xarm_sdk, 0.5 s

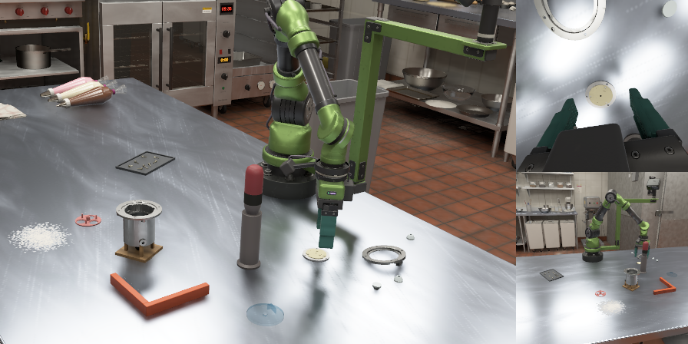R 174 342 60, 0 0 -100, 62 78 0, 76. Camera 1037 1230 657, -57 -74 -36, -81 59 6
arm.set_servo_cartesian([173.5, 342.5, 59.6, -180.0, -0.2, 141.6])
arm.set_gripper_position(687)

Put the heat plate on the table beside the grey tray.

arm.set_servo_cartesian([180.7, 330.3, 18.0, -180.0, -0.1, 141.6])
arm.set_gripper_position(633)
